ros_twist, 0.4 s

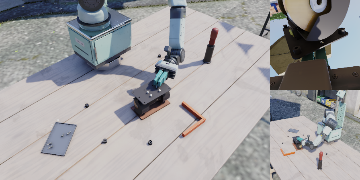R 425 -36 131, 31 -95 3, 95 31 0, 8. Camera 879 -612 814, -51 49 -71, 70 71 -1

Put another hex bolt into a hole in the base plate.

twist: {linear: {x: 0.002, y: -0.004, z: -0.001}, angular: {x: 0.00, y: 0.00, z: 0.00}}
gripper: {position: 0.000}
